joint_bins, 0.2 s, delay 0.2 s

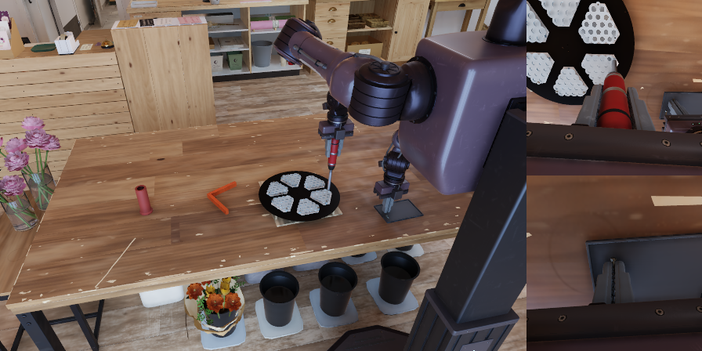R joints 53 20 -100 75 -58 -27 -45, 390 -73 775, 0 0 -100, 9 -100 0, 2. L joints 98 18 -127 85 -57 10 -23, 511 109 966, 0 0 -100, 0 -100 0, 29. Torso joints 873. Base. Camera -520 563 1644, 80 -16 -58, -20 -98 -1

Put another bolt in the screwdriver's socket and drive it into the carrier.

128 128 128 128 128 128 128 0 128 128 128 128 128 128 128 1 128 128 128 128
